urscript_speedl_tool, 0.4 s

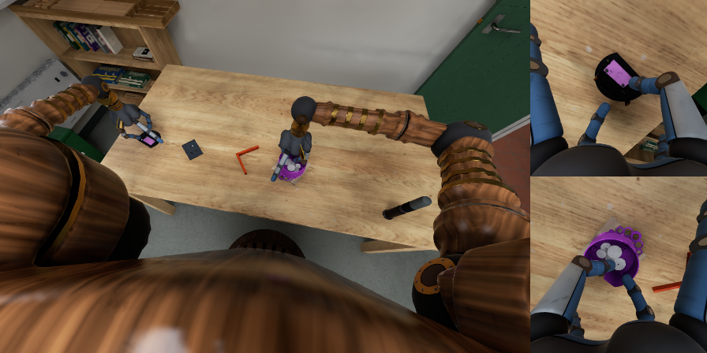R 123 698 428, 0 100 0, -81 0 59, 24, tips 0 -22 179, 146 0 157, 0 22 179, -146 0 157. L -658 761 629, 3 100 5, -52 5 -85, 57, tips 0 38 179, 146 0 158, 0 -39 179, -146 0 158. Base. Camera 826, 0 90 43, 100 0 0

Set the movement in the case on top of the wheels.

speedl(in_tool([0.000, 0.000, 0.000, 0.00, 0.00, 0.00]), a=5) # right
rq_move(223) # right
set_thumb([0.000, 0.000, 0.000]) # right
set_index([0.000, 0.000, 0.000]) # right
set_middle([0.000, 0.000, 0.000]) # right
set_ring([0.000, 0.000, 0.000]) # right
speedl(in_tool([0.000, 0.002, 0.065, 0.02, -0.02, 0.00]), a=5) # left
rq_move(180) # left
set_thumb([0.000, 0.000, 0.000]) # left
set_index([0.000, 0.000, 0.000]) # left
set_middle([0.000, 0.000, 0.000]) # left
set_ring([0.000, 0.000, 0.000]) # left
set_base([0.000, 0.000, 0.000])
